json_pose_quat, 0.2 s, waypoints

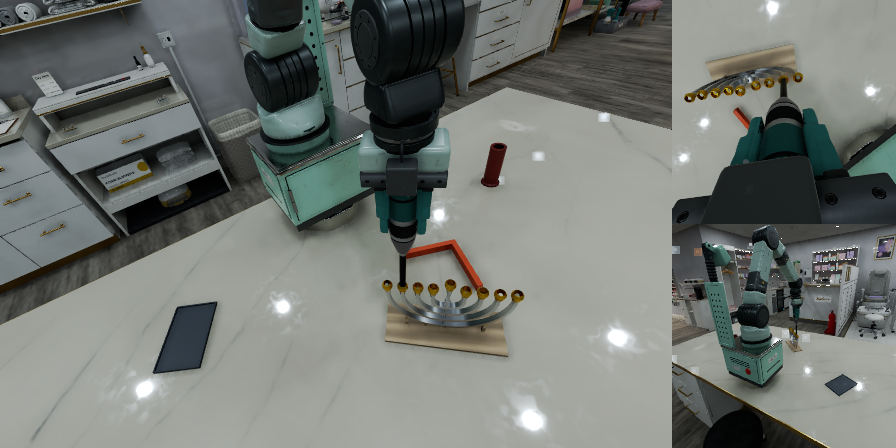R 406 -56 1040, 0 -1 -100, -68 -73 0, 37. Camera 637 -253 1330, -67 29 -68, 51 84 -15
{"arm": {"position": [0.406, -0.056, 1.040], "rotation": [0.002, 0.930, -0.366, 0.003], "gripper": 0.037}}

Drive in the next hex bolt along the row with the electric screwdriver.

{"arm": {"position": [0.405, -0.055, 1.037], "rotation": [0.001, 0.930, -0.367, 0.000], "gripper": 0.021}}
